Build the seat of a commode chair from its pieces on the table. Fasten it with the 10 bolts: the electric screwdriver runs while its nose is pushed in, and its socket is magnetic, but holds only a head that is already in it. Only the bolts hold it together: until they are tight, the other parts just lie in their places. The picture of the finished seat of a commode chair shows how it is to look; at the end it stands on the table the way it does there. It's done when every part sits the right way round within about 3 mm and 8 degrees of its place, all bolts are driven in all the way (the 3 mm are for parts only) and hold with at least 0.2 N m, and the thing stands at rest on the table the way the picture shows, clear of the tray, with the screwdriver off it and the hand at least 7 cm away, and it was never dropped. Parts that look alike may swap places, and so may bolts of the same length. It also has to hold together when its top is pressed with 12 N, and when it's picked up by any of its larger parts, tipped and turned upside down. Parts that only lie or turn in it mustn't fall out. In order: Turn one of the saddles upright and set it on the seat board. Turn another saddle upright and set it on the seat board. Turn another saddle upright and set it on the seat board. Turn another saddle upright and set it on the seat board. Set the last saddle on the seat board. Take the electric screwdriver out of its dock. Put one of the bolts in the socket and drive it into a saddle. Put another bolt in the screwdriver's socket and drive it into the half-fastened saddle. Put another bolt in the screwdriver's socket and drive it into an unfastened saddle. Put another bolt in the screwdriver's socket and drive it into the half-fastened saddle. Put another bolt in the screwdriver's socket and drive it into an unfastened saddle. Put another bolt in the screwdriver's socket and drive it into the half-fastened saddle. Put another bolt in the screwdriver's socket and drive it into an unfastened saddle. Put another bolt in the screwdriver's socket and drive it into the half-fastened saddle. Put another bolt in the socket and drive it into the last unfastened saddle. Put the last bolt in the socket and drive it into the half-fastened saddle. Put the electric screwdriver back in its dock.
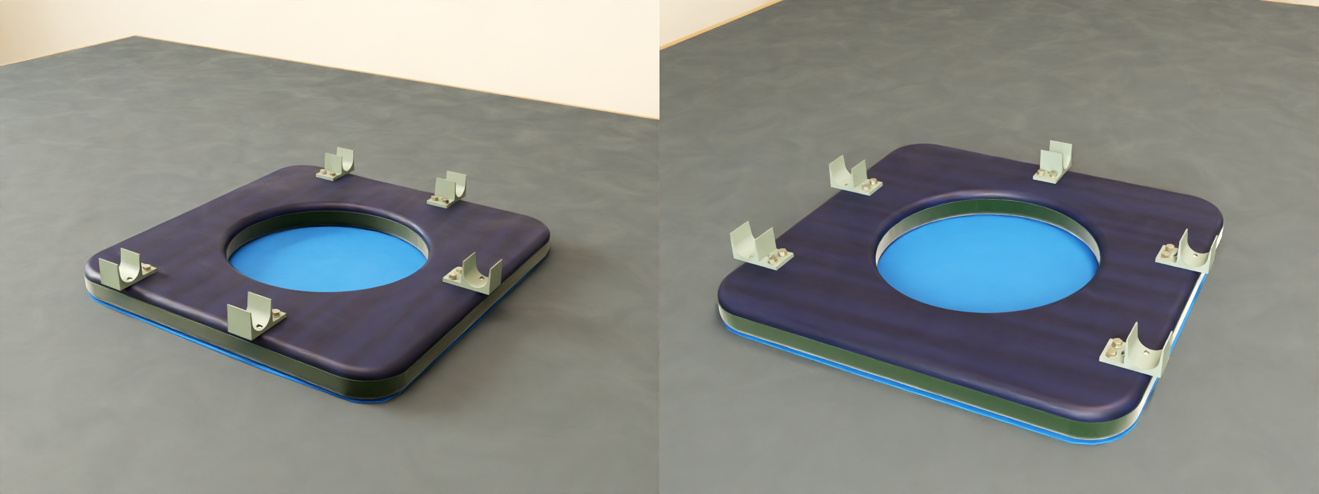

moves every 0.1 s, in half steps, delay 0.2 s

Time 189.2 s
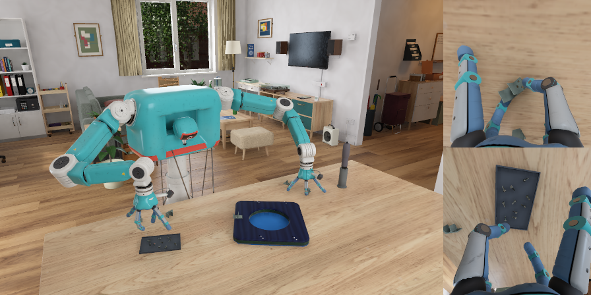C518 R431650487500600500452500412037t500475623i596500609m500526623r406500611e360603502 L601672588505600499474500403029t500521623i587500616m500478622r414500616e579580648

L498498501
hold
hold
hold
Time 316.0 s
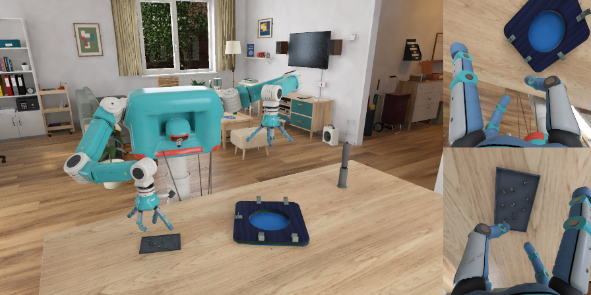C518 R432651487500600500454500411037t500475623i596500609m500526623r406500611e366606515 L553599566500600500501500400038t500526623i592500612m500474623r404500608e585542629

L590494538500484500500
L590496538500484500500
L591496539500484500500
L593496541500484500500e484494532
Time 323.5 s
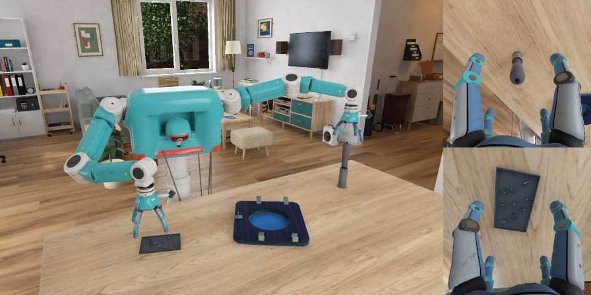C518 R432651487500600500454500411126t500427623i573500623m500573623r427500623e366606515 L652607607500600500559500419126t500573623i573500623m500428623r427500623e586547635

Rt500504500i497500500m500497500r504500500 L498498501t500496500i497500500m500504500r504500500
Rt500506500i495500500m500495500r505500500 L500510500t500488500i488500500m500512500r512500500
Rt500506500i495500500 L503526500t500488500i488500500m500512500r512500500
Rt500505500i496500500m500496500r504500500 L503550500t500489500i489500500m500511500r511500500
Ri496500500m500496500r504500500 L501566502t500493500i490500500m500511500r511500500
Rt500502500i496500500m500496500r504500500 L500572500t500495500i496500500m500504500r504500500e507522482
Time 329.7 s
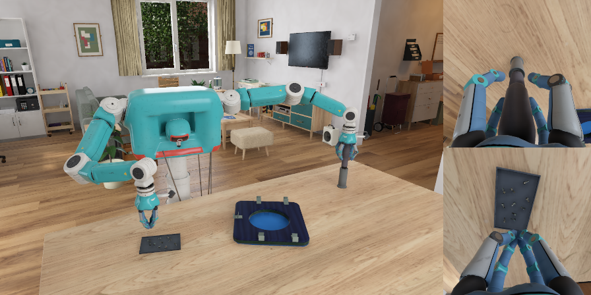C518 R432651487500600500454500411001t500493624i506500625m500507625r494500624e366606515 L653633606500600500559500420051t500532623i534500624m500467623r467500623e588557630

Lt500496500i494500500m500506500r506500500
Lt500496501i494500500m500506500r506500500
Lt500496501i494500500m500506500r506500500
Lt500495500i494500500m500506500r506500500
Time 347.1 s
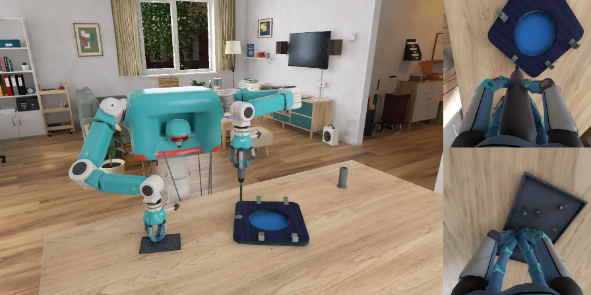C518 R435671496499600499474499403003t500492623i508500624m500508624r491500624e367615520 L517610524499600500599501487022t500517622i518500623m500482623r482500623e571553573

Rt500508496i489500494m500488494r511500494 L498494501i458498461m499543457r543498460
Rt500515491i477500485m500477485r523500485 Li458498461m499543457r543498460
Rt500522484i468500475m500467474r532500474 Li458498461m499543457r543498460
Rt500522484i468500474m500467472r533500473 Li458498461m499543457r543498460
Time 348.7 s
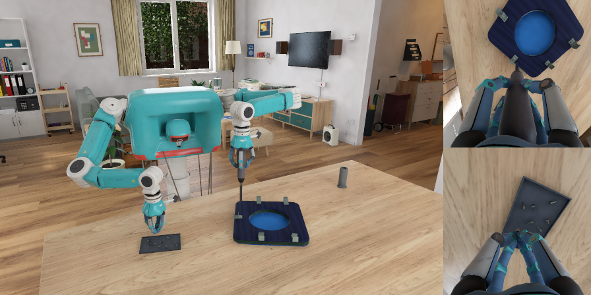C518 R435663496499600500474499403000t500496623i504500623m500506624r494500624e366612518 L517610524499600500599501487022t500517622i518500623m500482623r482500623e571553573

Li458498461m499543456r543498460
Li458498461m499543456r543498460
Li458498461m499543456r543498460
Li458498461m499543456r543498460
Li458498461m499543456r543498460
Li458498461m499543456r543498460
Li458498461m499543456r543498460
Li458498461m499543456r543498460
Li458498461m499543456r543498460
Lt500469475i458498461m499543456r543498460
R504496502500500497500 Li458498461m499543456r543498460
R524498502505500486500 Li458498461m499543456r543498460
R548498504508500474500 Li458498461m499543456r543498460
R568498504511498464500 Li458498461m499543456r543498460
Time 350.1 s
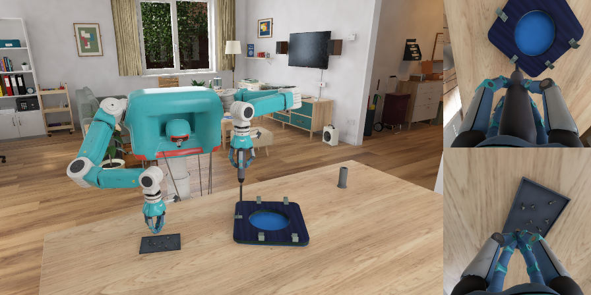C518 R436663496500600500474500403000t500496623i504500623m500506624r494500624e366612518 L517610524499600500599501487022t500517622i518500623m500482623r482500623e571553573

R582500507514498458500e522518516 Li458498461m499543456r543498460
R588502507513500453500 Li458498461m499543456r543498460
R590502508513500450500 Li458498461m499543456r543498460
R588502507514498452500 Li458498461m499543456r543498460
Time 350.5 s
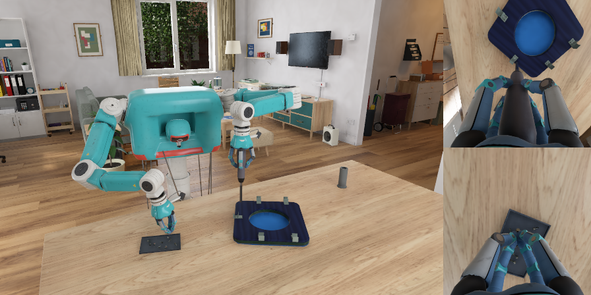C518 R450663497525596509477515404000t500496623i504500623m500506624r494500624e370616521 L517610524499600500599501487022t500517622i518500623m500482623r482500623e571553573

R582500507512498456500 Li458498461m499543456r543498460
R566500506509500466500 Li458498461m499543456r543498460
R549500506507500472500 Li458498461m499543456r543498460
R528498504 Li458498461m499543456r543498460
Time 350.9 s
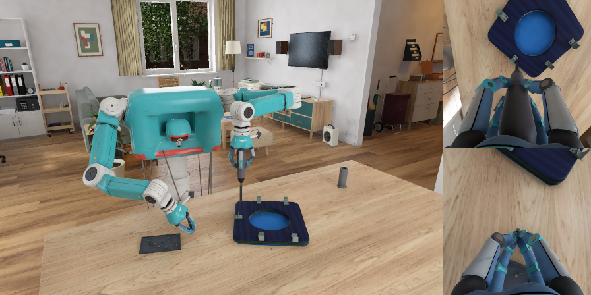C518 R471664499557580519486531406000t500496623i504500623m500506624r494500624e378621526 L517610524499600500599501487022t500517622i518500623m500482623r482500623e571553573

R507496502501500494500 Li458498461m499543456r543498460
Li458498461m499543456r543498460
Li458498461m498543456r543498460
Li458498461m498543456r543498460
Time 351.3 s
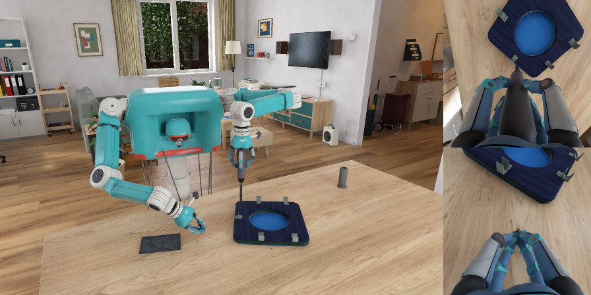C518 R478664499566572521491536407000t500496623i504500623m500506624r494500624e382623529 L517610524499600500599501487022t500517622i518500623m500482623r482500623e571553573

Li458498461m498543456r543498460
L497496500500500503500i458498461m498543456r543498460
L490500490497500512500i458498461m498543456r543498460
L482506476492500523500i458498461m498543456r543498460
L476514468489500533500i458498462m498543456r543498460
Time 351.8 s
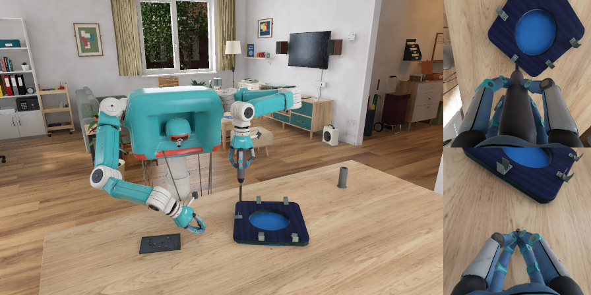C518 R478664499567572521491536407000t500496623i504500623m500506624r494500624e382624529 L516610524497600499599503487022t500517622i518500623m500482623r482500623e571553573

L471516461486500538500i458498462m498543456r543498460
L467520459484500542500i458498462m498543456r543498460
L469522461485500541500i458498462m498543456r543498460
L473522467488500531500i458498462m498543456r543498460
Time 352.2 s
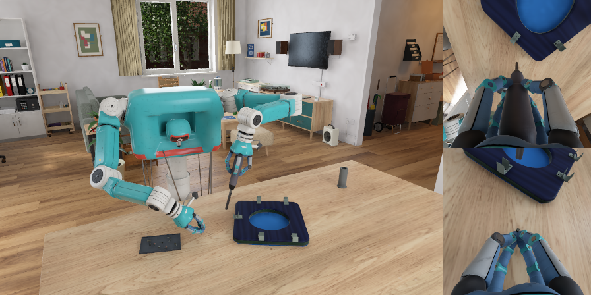C518 R478664499566572521491536407000t500496623i504500623m500506624r494500624e382624529 L509615514468594489594531485022t500517622i518500623m500482623r482500623e573563575

L478520477493500520500i458498462m498543456r543498460
L480516487496500511500i458498462m498543456r543498460
L488512497i458498462m498543456r543498460
L491510502i458498462m498543456r543498460
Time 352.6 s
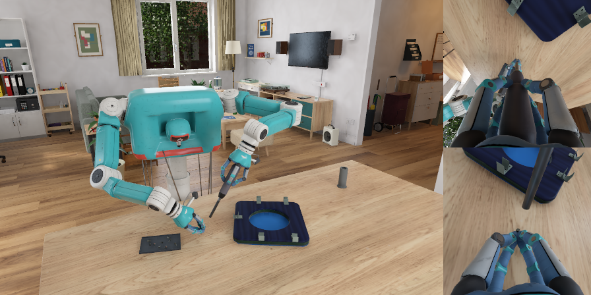C518 R478664499566572521491536407000t500496623i504500623m500506624r494500624e382624529 L504620508452586484588545483022t500517622i518500623m500482623r482500623e573570575

L493506500i458498462m498543456r543498460
L496500501i458498462m498543456r543498460
Li458498462m498543456r543498460
Li458498462m498543456r543498460
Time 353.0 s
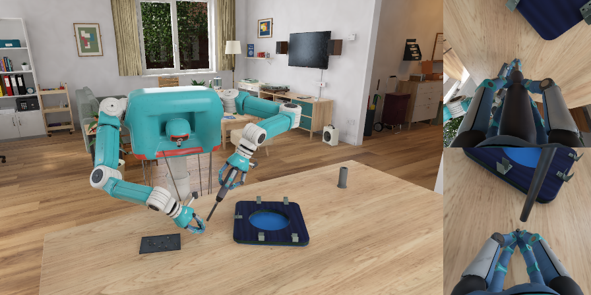C518 R478664499566572521491536407000t500496623i504500623m500506624r494500624e382623529 L502623508452586484587546483022t500517622i518500623m500482623r482500623e572572574

L501494502i458498462m498543456r543498460
Li458498462m498543456r543498460
Li458498462m498543456r543498460
L500494503i458498462m498543456r543498460
Li458498462m498543456r543498460
Li458498462m498543456r543498460
Li458498462m498543456r543498460
Li458498462m498543456r543498460
Li458498462m498543456r543498460
Li458498462m498543456r543498460
Li458498462m498543456r543498460
Li458497462m498543456r543498460
Li458497462m498543456r543498460
Li458497462m498543456r543498460
Li458497462m498543456r543498460
Li458497462m498543456r543498460
Li458497462m498543456r543498460
Li458497462m498543456r543498460
Li458497462m498543456r543498460
Li458497462m498543456r543498460
Li458497462m498543456r543498460
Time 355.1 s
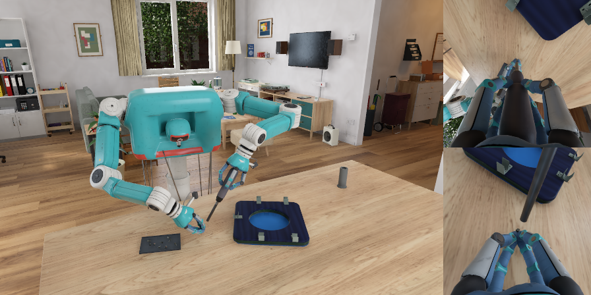C518 R478664499566572521491536407000t500496623i504500623m500506624r494500624e382624529 L502623508452586484587546483022t500517622i518500623m500482623r482500623e572572574

L498498501t499469476i458497462m498543456r543498460
L497504502i458497462m498543456r543498460
L494512502i458497462m498543456r543498460
L491516502i458497462m498543456r543498460
L491516502i458497462m498543456r543498460
L493512500i458497462m498543456r543498460
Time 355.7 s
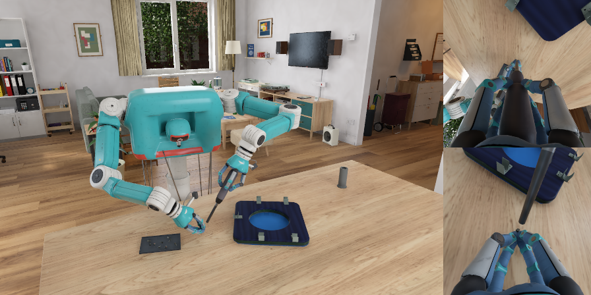C518 R478664499566572521491536407000t500496623i504500623m500506624r494500624e382624529 L502625508452586484587545483022t500517622i518500623m500482623r482500623e571573574

L496508501494508499500i458497462m498543456r543498460
L497502500485526496500i458497462m498543456r543498460
L500496500478540494500i458497462m498543456r543498460
L502496503475544493500i458497462m498543456r543498460
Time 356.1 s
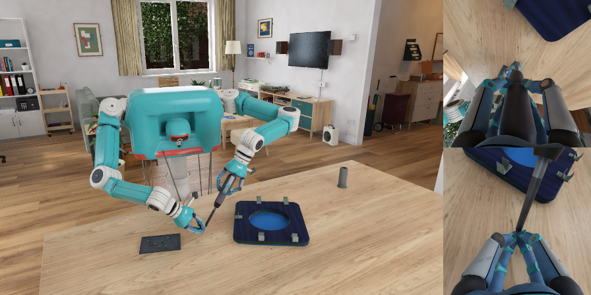C518 R478664499566572521491536407000t500496623i504500623m500506624r494500624e382624529 L500629507452586484587545480022t500517622i518500623m500482623r482500623e570576573

L501498504475542493500i458497462m498543456r543498460
L500496500475544493500i458497462m498543456r543498460
L499494498475544493500i458497462m498543456r543498460
R500494500 L501496502475542493500i458497462m498543456r543498460
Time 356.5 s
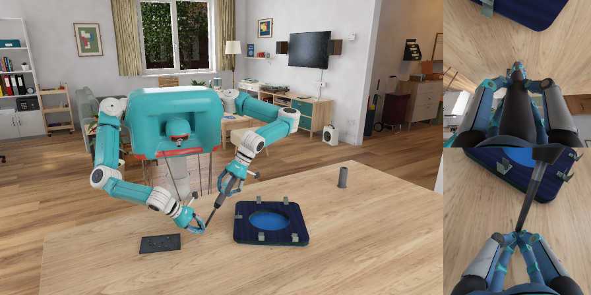C518 R478664499566572521491536407000t500496623i504500623m500506624r494500624e382624529 L501630507451585484577535447022t500517622i518500623m500482623r482500623e571577574

L502496503475542493500i458497462m498543456r543498460
L501496502475544493500i458497462m498543456r543498460
L499496498475544493500i458497462m498543456r543498460
L499498498476544495500i458497462m498543456r543498460
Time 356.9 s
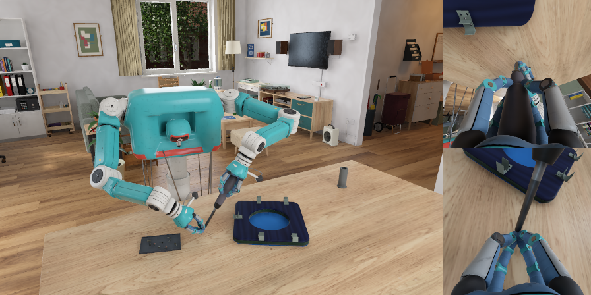C518 R478664499566572521491536407000t500496623i504500623m500506624r494500624e382623528 L501629507450585485556519419022t500517622i518500623m500482623r482500623e571578574

L500498500476544495500i458497462m498543456r543498460
L500496503475544493500i458497462m498543456r543498460
L500496503475544493500i458497462m498543456r543498460
L499496498475542493500i458497462m498543456r543497460
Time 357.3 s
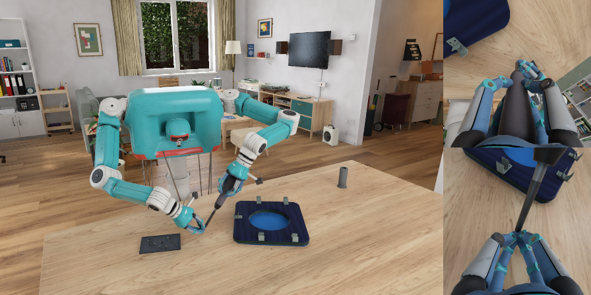C518 R478664499566572521491536407000t500496623i504500623m500506624r494500624e382623528 L501630506448584486526500403022t500517622i518500623m500482623r482500623e570580574

L499496498475544493500i458497462m498543456r543497460
L500496500475544493500i458497462m498543456r543497460
L498496501481536494500i458497462m498543456r543497460
L498496501490518497500i458497462m498543456r543497460
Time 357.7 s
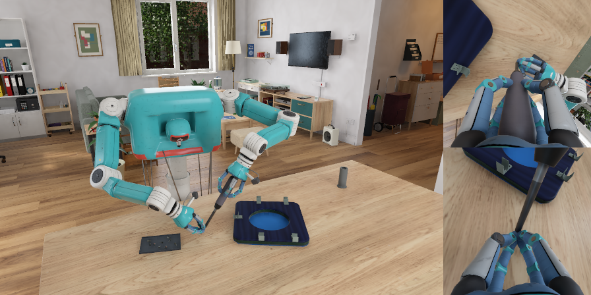C518 R478664499566572521491536407000t500496623i504500623m500506624r494500624e382623528 L501630506448585487493481402022t500517622i518500623m500482623r482500623e569581573

Li458497462m498543456r543497460
Li458497462m498543456r543497460
Li458497462m498543456r543497460
Li458497462m498543456r543497460
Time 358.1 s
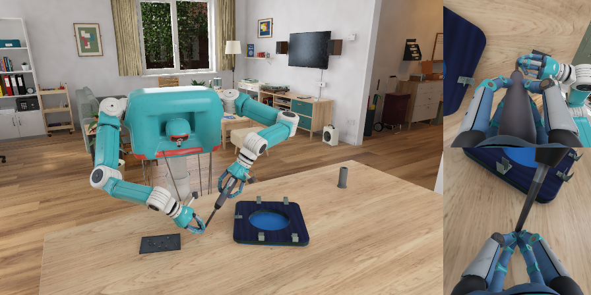C518 R478664499566572521491536407000t500496623i504500623m500506624r494500624e382623528 L501630506448585488477473407022t500517622i518500623m500482623r482500623e569581573

Li458497462m498543456r543497460
R500496503t500517488i475500481m500473479r526500480 Li458497462m498543456r543497460
Rt500513491i479500485m500477484r522500485 Li458497462m498543456r543497460
Rt500511493i483500488m500480487r519500488 Li458497462m498543456r543497460
R498496501t500509495i485500491m500483490r516500491 Li458497462m498543456r543497460
R496502501t500508495i487500492m500485491r514500491 Li458497462m498543456r543497460
R490508500t500507496i488500493m500486492r513500492 Li458497462m498543456r543497460
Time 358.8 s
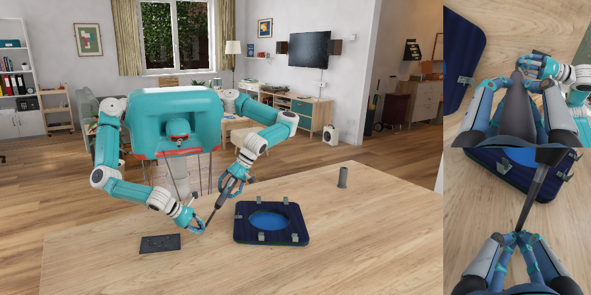C518 R478664499566572521491536407000t500495623i504500623m500506624r494500624e382623529 L501630506448585488477473407022t500517622i518500623m500482623r482500623e569581573

R480510497i489500494m500487493r512500493 Li458497462m498543456r543497460
R474502495t500506496i490500494 Li458497462m498543456r543497460
R475498493t500506497m500488494r511500494 Li458497462m498543456r543497460
R479494495i491500495 Li458497462m498543456r543497460
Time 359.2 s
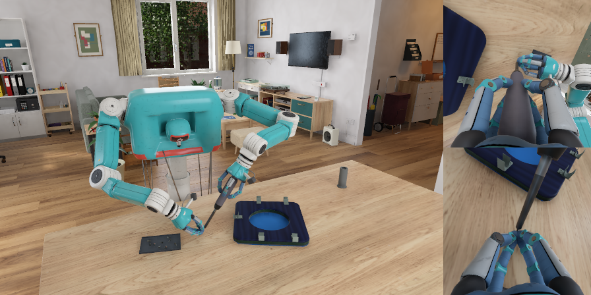C518 R475666499566572521491536407000t500495623i505500624m500507625r493500624e379624529 L501630506448585488477473407022t500517622i518500623m500482623r482500623e569581573

R486494498m500488494 Li458497462m498543456r543497460
R494494499t500506497m500489494r510500495 Li458497462m498543456r543497460
Li458497462m498543455r543497460
Rt500505497i491500495 Li458497462m498544455r543497460
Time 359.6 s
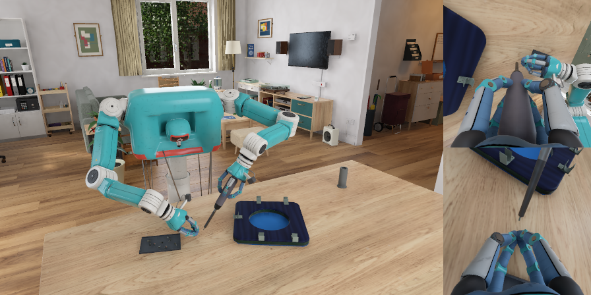C518 R471666498567572521491536407000t500495623i505500624m500507625r493500624e377624529 L501630506448585488477473407022t500517622i518500623m500482623r482500623e569581573

Li458497462m498543455r543497460
Li458497462m498543456r543497460
Li458497462m498543456r543497460
Li458497462m498543455r543497460
Li458497462m498544455r543497460
Li459497462m498543455r543497460
Li459497462m498543455r543497460
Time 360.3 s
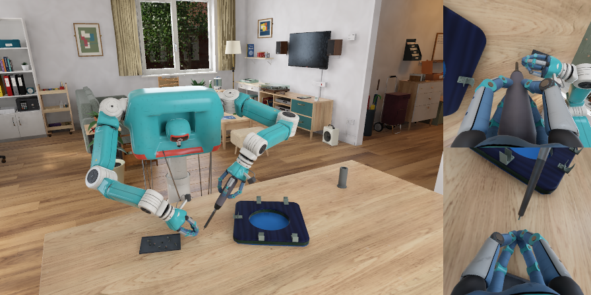C518 R471666497566572521491536407000t500495623i505500624m500507625r493500624e377624529 L501630506448585488477473407022t500517622i518500623m500482623r482500623e569581573

Li458497462m498543455r543497460
Li458497462m498543455r543497460
Li458497462m498543456r543497460
Li459497462m498543456r543497460
Li459497462m498544455r543497460
Li459497462m498544455r543497460
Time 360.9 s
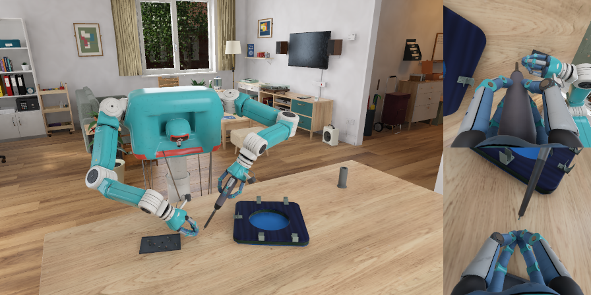C518 R471666497566572521491536407000t500495623i505500624m500507625r493500624e377624529 L501630506448585488477473407022t500517622i518500623m500482623r482500623e569581573

Li458497462m498544455r543497460
Li458497462m498543456r543497460
Li459497462m498543456r543497460
Li459497462m498544455r543497460
Li459497462m498544455r543497460
Li459497462m498544455r543497460
Li459497462m498543456r543497460
Li459497462m498543456r543497460
Li459497462m498544455r543497460
Li459497462m498544455r543497460
Li459497462m498544455r543497460
R493490500498498501500i492500496m500490495r509500495 L503488508500500497500i459497462m498543456r543497460
R478476497496496501500t500500498i498500497m500496496r504500496 L510472517503500488500i459497462m498543456r543497460
R464468495486486501500t500495500i505500499m500503498r497500498 L519456529506500478500i459497462m498543455r543497460
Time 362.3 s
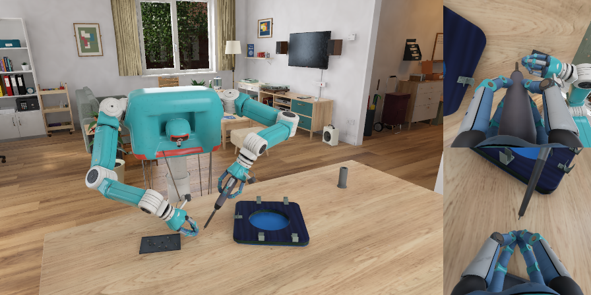C518 R471666497566572521491536407000t500495623i505500624m500507625r493500624e377624529 L501630506448585488477473407022t500517622i518500623m500482623r482500623e569581573

R458478496467466502500t500492500i508500499m500506498r494500499 L526446538509500471500i459497462m498544455r543497460e513436500
R459486498452448503500i507500500m500506499 L533442545509500466500i459497462m498543455r543497460
R462492499449440505500e472470479 L536452553510500460500i459497462m498543456r543497460
R463494500449438505500 L535466554511500457500i459497462m498543456r543497460
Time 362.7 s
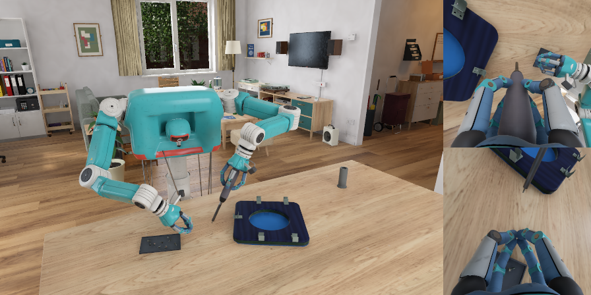C518 R464661496563575520503524403005t500490623i509500623m500509623r490500623e371622527 L505623511462592492473480406022t500517622i518500623m500482623r482500623e571572573

R464496502452436506500 L530482545510500463500i459497462m498544455r543497460
R466498501454434509500 L525496534507498472500i459497462m498544455r543497460
R467498499457432509500 L515506521505500484500i459497462m498544455r543497460
R468498501462432509500 L507512512504500492500i459497462m498543455r543497460
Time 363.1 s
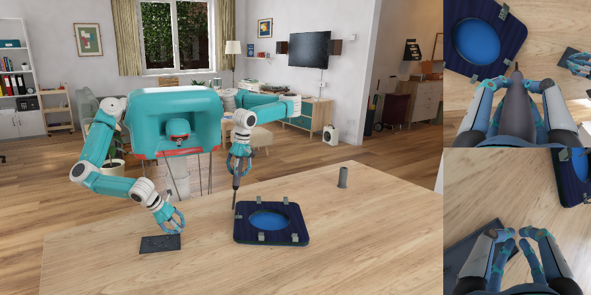C518 R456661496551584516548488413014t500486623i513500623m500514623r487500623e365616523 L514616522490600499470496405022t500517622i518500623m500482623r482500623e571560573

R468500501463430510500 L502512506i459497462m498543455r543497460
R467500502464428512500 L500506503i459497462m498543455r543497460
R468500504468428511500 Li459497462m498543455r543497460
R468498501471426511500 Li459497462m498543455r543497460
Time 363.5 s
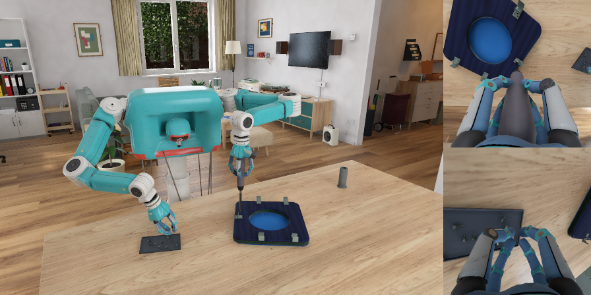C518 R447662496535593511588471463014t500486623i514500623m500514623r487500623e362609518 L516620525499600502470501405022t500517622i518500623m500482623r482500623e571561572

R468500501473424515500 Li459497462m498543455r543497460
R468500501476424515500 Li459497462m498543455r543497460
R468498501479424515500 Li459497462m498543456r543497460
R467500502483424515500 Li459497462m498543456r543497460
